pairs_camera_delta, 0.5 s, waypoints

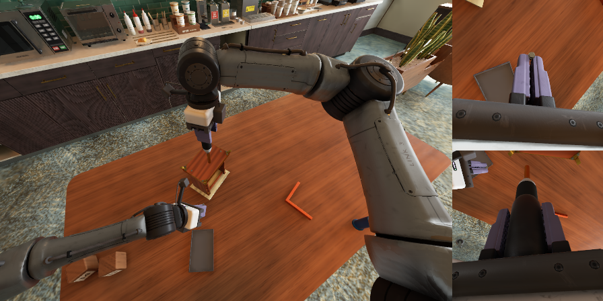R -51 -50 414, -1 59 81, 28 -78 57, 34. L -90 218 549, 49 18 85, 86 8 -51, 3. Base. Head -27 54. Camera 761, 0 -59 -81

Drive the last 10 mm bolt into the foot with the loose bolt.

R: position x=+0 y=-1 z=-1 grip=-34 | L: position x=-19 y=-118 z=+8 rotation rx=+37.1 ry=+5.3 rz=+6.7 grip=+3 | base forward=+0 left=+0 turn_left=+0.0 | head pan=-0.1 tilt=+0.0
